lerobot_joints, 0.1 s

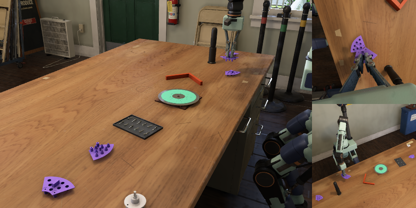R joints -6 32 -35 111 25 44 38, 450 -174 104, 0 -1 -100, 99 15 0, 7. Torso joints 305. Base. Camera 108 1313 509, 41 -81 -42, -89 -46 1
{"j1.pos": -5.9, "j2.pos": 32.0, "j3.pos": -35.2, "j4.pos": 111.0, "j5.pos": 25.4, "j6.pos": 44.4, "j7.pos": 37.9, "grip.pos": 5, "t1.pos": 305.5, "forward.pos": 0.0, "left.pos": 0.0, "turn_left.pos": 0.0}

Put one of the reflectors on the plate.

{"j1.pos": -13.4, "j2.pos": 30.3, "j3.pos": -36.5, "j4.pos": 110.7, "j5.pos": 24.2, "j6.pos": 46.8, "j7.pos": 42.6, "grip.pos": 3, "t1.pos": 303.7, "forward.pos": 0.0, "left.pos": 0.0, "turn_left.pos": 0.0}
